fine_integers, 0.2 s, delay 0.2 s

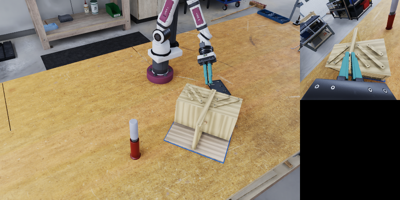R 409 3 227, 74 -42 -52, -66 -60 -45, 6. Camera 1007 -669 880, -64 38 -67, 50 86 1
40928,344,22708,-23344,13935,-15282,616

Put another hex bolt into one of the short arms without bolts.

41299,-7183,20632,-27500,13539,-18231,2
